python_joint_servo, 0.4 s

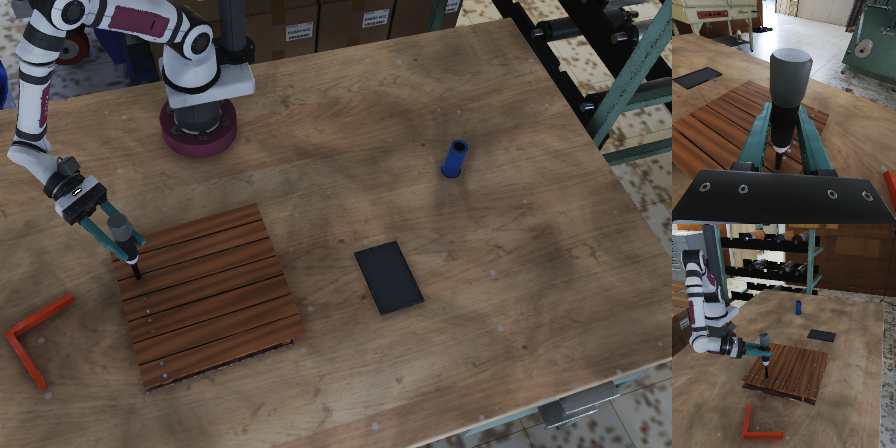R joints 61 42 114 53 90 -2, 372 -192 176, 80 52 -29, 54 -84 0, 29. Camera 1003 -117 1210, -47 24 -85, 32 94 8
arm.servo_j([1.062, 0.737, 1.995, 0.921, 1.575, -0.044])
arm.gripper.move(0.029)

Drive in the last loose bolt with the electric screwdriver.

arm.servo_j([1.061, 0.751, 1.993, 0.927, 1.571, -0.053])
arm.gripper.move(0.000)
